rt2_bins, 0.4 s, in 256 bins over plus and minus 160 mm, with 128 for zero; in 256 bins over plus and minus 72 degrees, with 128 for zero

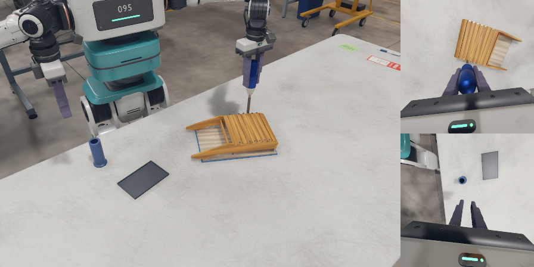R 369 -290 271, 0 0 -100, 100 0 0, 22. L 429 343 210, 0 0 -100, 4 -100 0, 37. Base. Camera 1227 -339 809, -67 39 -63, 51 86 0

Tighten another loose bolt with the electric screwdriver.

0 128 128 128 128 128 128 211 128 128 128 128 128 128 201 128 128 128
